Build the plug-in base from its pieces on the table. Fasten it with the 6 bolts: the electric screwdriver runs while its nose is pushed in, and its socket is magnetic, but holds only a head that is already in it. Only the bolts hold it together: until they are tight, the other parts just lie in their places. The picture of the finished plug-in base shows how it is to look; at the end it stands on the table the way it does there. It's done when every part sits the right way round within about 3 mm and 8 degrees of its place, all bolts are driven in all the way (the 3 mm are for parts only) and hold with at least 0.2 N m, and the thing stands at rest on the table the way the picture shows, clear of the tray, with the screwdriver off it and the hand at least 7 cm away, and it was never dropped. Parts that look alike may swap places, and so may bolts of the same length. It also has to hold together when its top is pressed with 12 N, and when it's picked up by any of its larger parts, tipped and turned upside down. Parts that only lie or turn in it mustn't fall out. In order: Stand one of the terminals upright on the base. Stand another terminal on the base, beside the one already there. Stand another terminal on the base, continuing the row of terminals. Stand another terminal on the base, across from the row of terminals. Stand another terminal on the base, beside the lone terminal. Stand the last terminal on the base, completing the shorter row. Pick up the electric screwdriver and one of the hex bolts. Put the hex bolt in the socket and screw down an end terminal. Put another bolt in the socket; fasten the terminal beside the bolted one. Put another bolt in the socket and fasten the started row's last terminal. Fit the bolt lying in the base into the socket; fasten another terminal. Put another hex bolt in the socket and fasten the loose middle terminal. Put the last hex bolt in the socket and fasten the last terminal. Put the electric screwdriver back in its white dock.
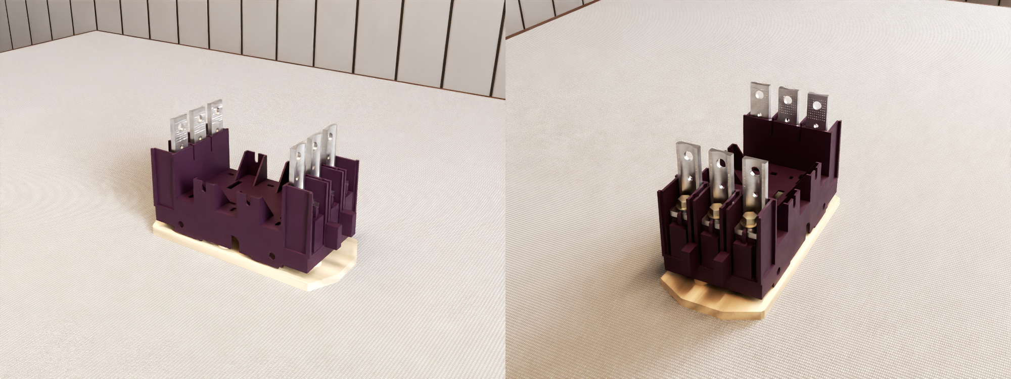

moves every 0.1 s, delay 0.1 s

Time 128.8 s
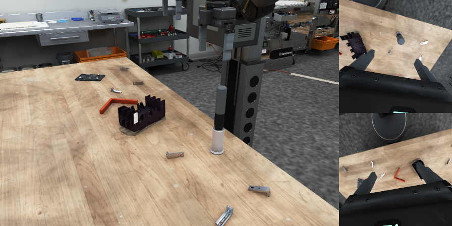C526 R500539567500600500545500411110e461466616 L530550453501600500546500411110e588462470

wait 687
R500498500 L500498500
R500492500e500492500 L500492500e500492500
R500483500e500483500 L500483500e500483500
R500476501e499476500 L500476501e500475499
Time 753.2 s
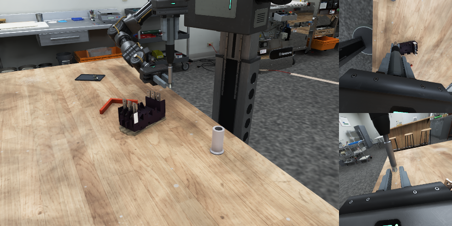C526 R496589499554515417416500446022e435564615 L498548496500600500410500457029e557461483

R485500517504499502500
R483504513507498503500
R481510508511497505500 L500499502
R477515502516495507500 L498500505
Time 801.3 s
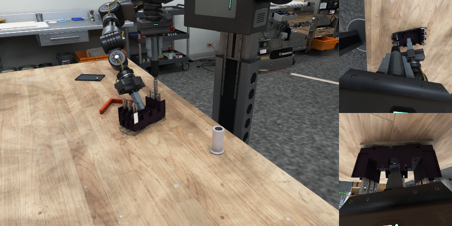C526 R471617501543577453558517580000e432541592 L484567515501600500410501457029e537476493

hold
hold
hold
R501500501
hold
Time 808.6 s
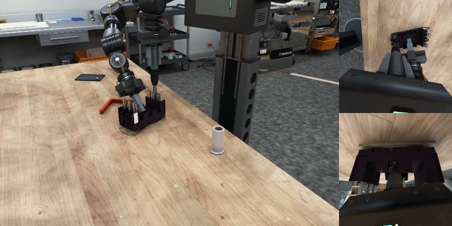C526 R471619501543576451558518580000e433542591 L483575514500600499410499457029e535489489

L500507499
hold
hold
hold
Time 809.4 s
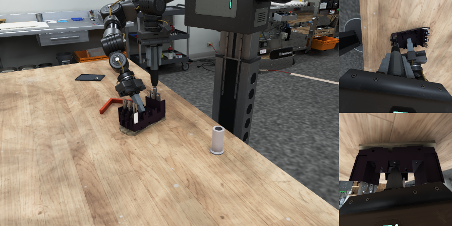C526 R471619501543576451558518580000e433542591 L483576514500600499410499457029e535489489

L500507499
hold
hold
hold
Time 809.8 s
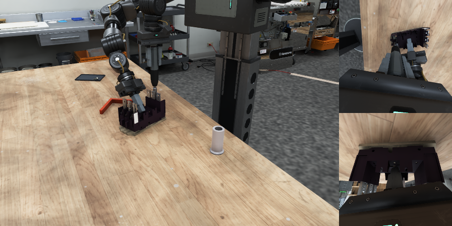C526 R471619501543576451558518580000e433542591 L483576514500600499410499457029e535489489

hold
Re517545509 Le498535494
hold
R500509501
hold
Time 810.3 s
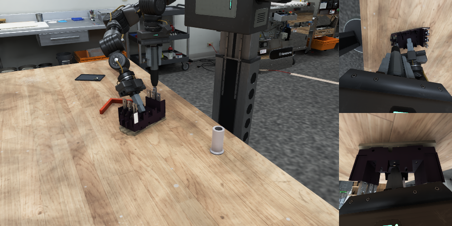C526 R471619501543576452558518580000e437552594 L483576514500600499410500457029e535497487

hold
hold
hold
hold
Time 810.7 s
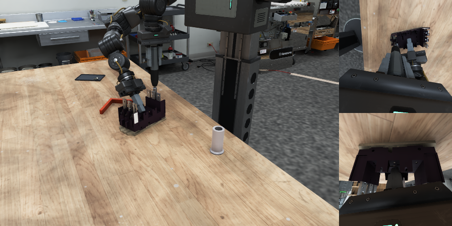C526 R471619501543576452558518580000e437553594 L483576514500600499410499457029e535497487

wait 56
L500506500
L499504500
L499500500e500493502
L500495500
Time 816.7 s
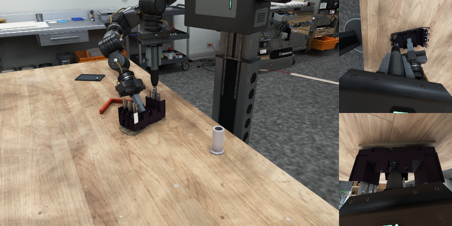C526 R471619501543576452558518580000e437553594 L483575514500600499410500457029e535496488

L500492500e501486502
L500491500
R500508501 L501490501e501486503
R499505503 L501492501
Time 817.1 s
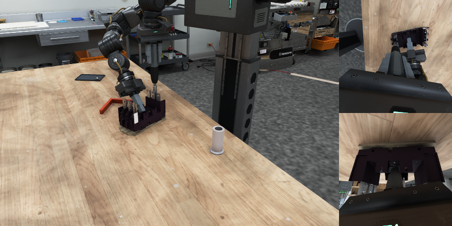C526 R471619501543576452558518580000e437553594 L483572515501600500410500457029e536491488

R497501505 L500491500e502485503
R494494509 L500486500e503478504
R491487512 L501481501e504474505
R491481511 L502477503e505472507
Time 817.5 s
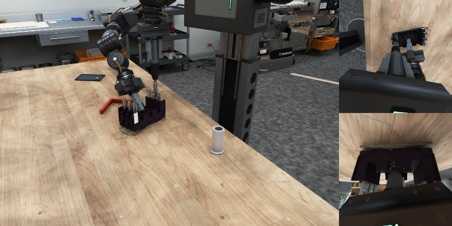C526 R469616504543577452558517580000e434551597 L483567515501600500410501457029e537483490

R493482509 L503477502e506472507
R495485506 L504479498e508474506
R495490506501501500500 L506483494e510478502
R494496509503503499500 L510487489
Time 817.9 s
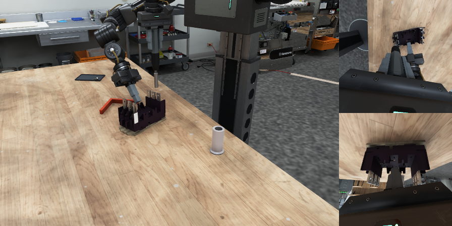C526 R466610507543577453558517580000e431548600 L485558514501600500410500457029e540472492

R492499514505506498500 L514488484e518482493
R487502522507510497500 L519488476
R483503530510513496500 L520487473e524485487
R478503537512516496500 L519489475
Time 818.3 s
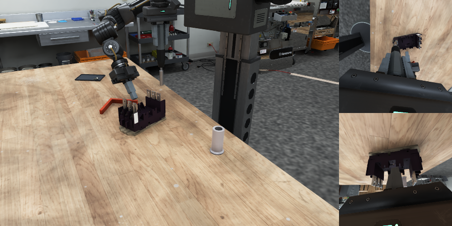C526 R461610516540580455569506572000e428548607 L492553505500600500410501457029e549466487

R476503541513518496514 L515492480
R474505544514520496506 L510494486
R473504545514521496500 L506495491
R474503544513521496500
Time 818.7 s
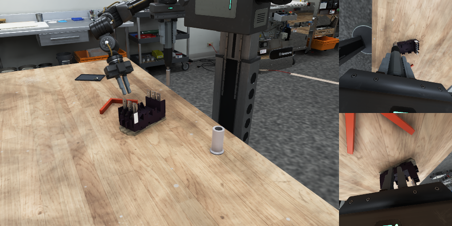C526 R450611534532586461587490548002e424546621 L497551498500600500410500457029e555464484

R475502543512521496505e492490531
R475502543512522497500
R474501545512522498505 L501499500
R475502545511522498500
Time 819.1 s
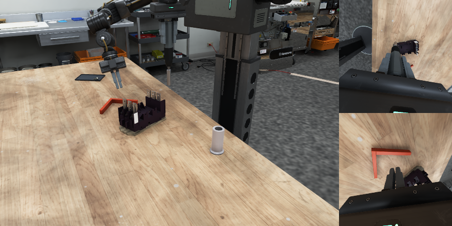C526 R439612553524591468597480515006e421542635 L497551498501600500410501457029e555464483

R475503545511522498500
R475504545511523499500
R474503545510524499503
R475502545509523500500e500487530
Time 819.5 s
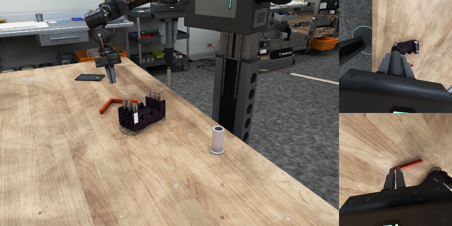C526 R428613572517595475595478479007e420539648 L497551498501600500410501457029e555464483

R474502544508523500500e499481529
R474502544508524501500
R474501545508524501500
R473501545507524502500
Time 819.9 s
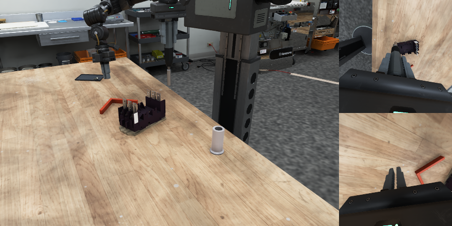C526 R417614590508598482582483445007e421532661 L497551498501600500410501457029e555464483

R472502544507524502503
R473502544506524502500
R473502545506525503504
R474502546505525504500
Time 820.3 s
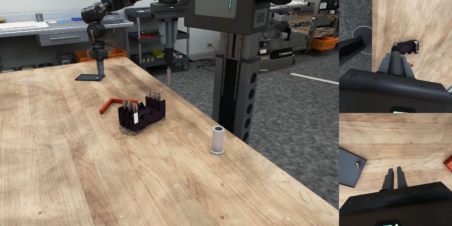C526 R405615609500599490557492418011e424528671 L497551498501600500410501457029e555464483

R475504544504523504500
R477506539503521504500
R480509532503518503500
R484510524502514503500 L500499500
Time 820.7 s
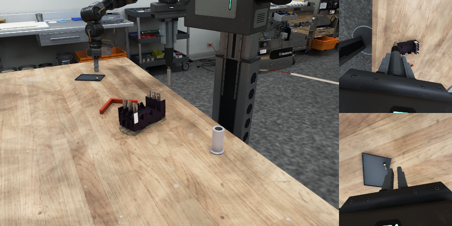C526 R395618626492600496529498404011e426526678 L497551498501600500410500457029e555464483

R489510517501509502500
R494509510501505502500
R498508505
hold
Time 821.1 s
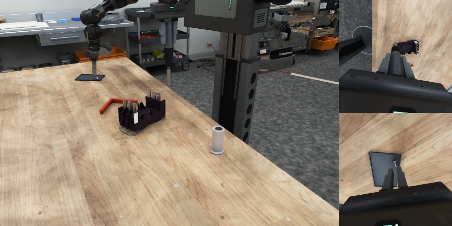C526 R392622631490599498520500402011e427527679 L497551498501600500410501457029e555464483

R500501500500500500500
hold
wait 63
R501500500500500500503
R500502500
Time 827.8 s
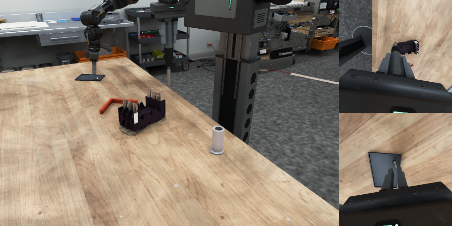C526 R392622631490599498520500402011e427527679 L497551498501600500410501457029e555464483

R500504500
R500507500
R499510499500500500496e498501496
R499511499
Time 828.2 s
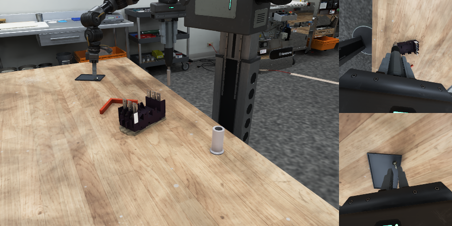C526 R392625631490599498520501402014e427528678 L497551498501600500410501457029e555464483

R498511499
R499510499
R500508500
R500505500
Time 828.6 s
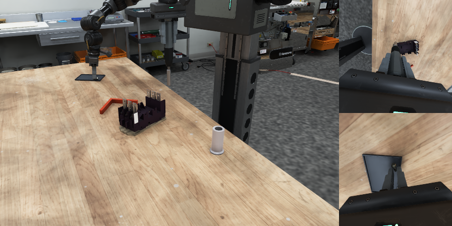C526 R391629630490599498520500402010e426530676 L497551498501600500410501457029e555464484

R500503500
hold
hold
R500501500500500500490
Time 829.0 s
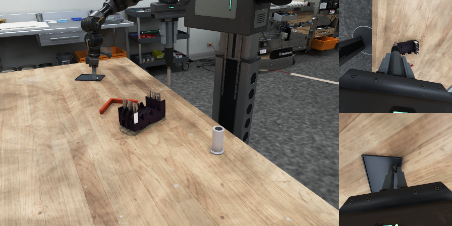C526 R391630630490599498520500402010e426530676 L497551498501600500410500457029e555464484

hold
hold
hold
hold
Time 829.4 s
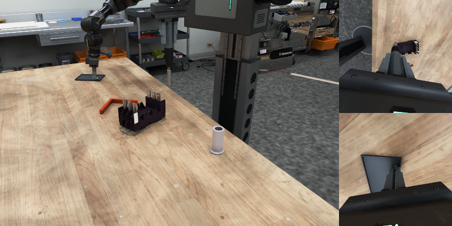C526 R391630630490599498520500402005e426530676 L497551498501600500410501457029e555464484

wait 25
R501499500
R502495501
R503490499499498500500
R506487496499495500500
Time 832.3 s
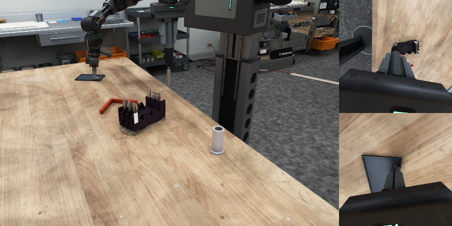C526 R392629630490599498520500402005e426529677 L497551498501600500410501457029e555464484

R510485490498490500500
R514485485497485500500
R518488480497480501500
R521491475496475501500
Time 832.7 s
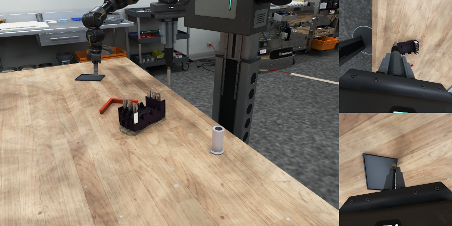C526 R396623626490599493537497407005e427526679 L497551498501600500410501457029e555464484

R523493472495472502500
R524494473494472503500
R525495473494471503500
R524494473494471504500
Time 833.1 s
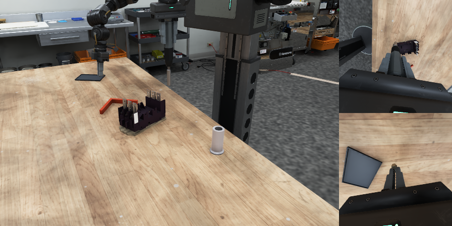C526 R406620614491598482571494430005e427526680 L497551498501600500410501457029e555464484

R523494472494472505500
R523494472494472506500
R523494471494472507500
R523494472494473508500
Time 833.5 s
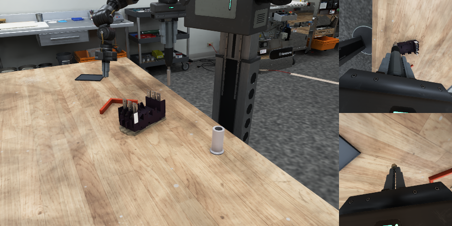C526 R416618602493595471594496466005e427528679 L497551498501600500410501457029e555464484

R523494472494473509500
R523493472493473509500
R523494473493473510500
R524495473493473511500e498505491
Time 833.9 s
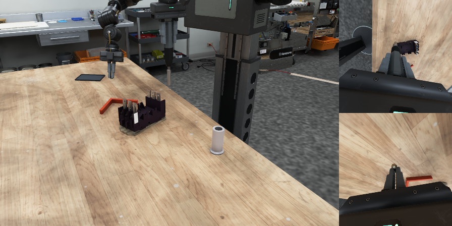C526 R426615590495592460600508505005e426531676 L497551498501600500410501457029e555464484

R524495472493474512500
R524494472493474512500
R525494473493475513500
R523493474493475514500
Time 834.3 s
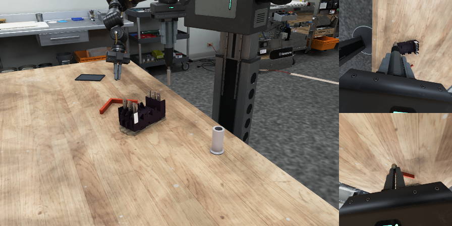C526 R436613578497586449587527541005e425534671 L497551498501600500410501457029e555464483

R523494474493476515500
R522494473493476516500
R523493473492476516500
R524493473492477517500
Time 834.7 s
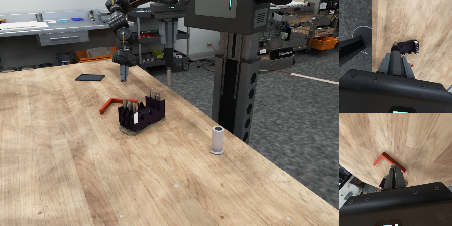C526 R445610567498580440559549564005e425540666 L497551498501600500410501457029e555464483

R524494473492478518500
R525494473492478518500
R525493473492478519500
R524493473492479520500e504518482
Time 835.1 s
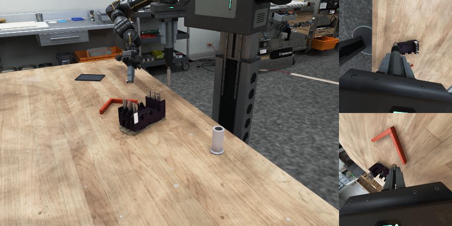C526 R455608555500572431522567571005e426548659 L497551498501600500410501457029e555464483

R524493472492480520500
R523492471492480521500
R524492471491481521500
R525493472491482522500
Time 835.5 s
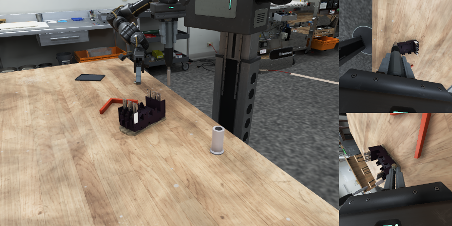C526 R465605543501564423479575562005e429557651 L497551498501600500410501457029e555464483

R524493473491483522500
R524493473491483523500
R524492473491483524500
R524492473491484524500e516522479
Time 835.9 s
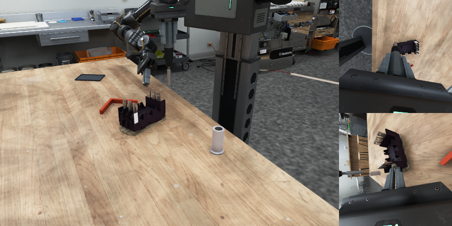C526 R475602531502554416441569543005e435568643 L497551498501600500410501457029e555464483

R523493473491485524500
R524493473491486525500
R524493474491487525500
R523493474491488526500
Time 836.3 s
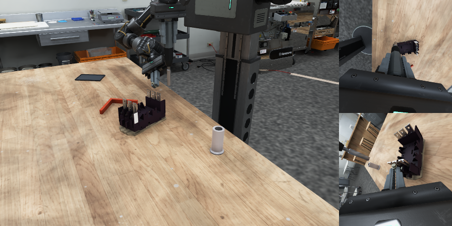C526 R485599519504544410413546519005e443577633 L497551498501600500410501457029e555464483

R521494474491489525500
R520495474491490523500e516511476
R517497475493492519500
R513498475495494515500
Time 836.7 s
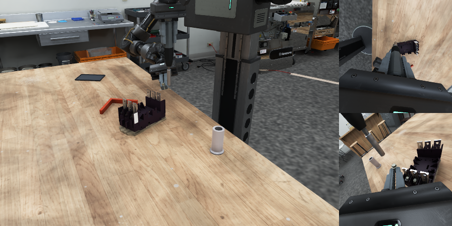C526 R494597508505534406401515500005e450582623 L497551498501600500410501457029e555464483

R508501477496496510500
R505503481498498506500
R503503487
R501501491500500501500
